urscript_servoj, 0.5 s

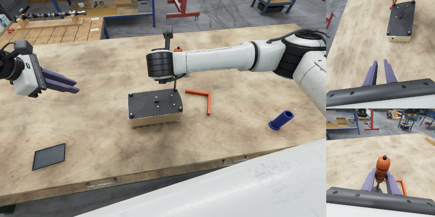R joints 78 30 -92 105 -152 103 107, 584 -207 977, 66 -45 -60, -56 -83 0, 32. L joints 66 49 -62 91 -97 68 135, 589 191 968, 33 -42 -84, -94 -22 -26, 22. Torso joints 398. Base. Head -16 55. Camera 139 -20 1356, 56 -16 -82, -28 -96 0
servoj([1.3675, 0.5173, -1.6123, 1.8300, -2.6518, 1.7921, 1.8628]) # right
rq_move(192) # right
servoj([1.1567, 0.8484, -1.0902, 1.5821, -1.6976, 1.1895, 2.3587]) # left
rq_move(211) # left
set_torso([0.398])
set_base([0.000, 0.000, 0.0000])
set_head([-0.2803, 0.9534])

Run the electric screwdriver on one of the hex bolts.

servoj([1.3598, 0.5181, -1.6157, 1.8245, -2.6539, 1.7813, 1.8657]) # right
rq_move(255) # right
servoj([1.1573, 0.8465, -1.0905, 1.5793, -1.6974, 1.1903, 2.3579]) # left
set_base([0.000, 0.000, 0.0003])
set_head([-0.2790, 0.9534])
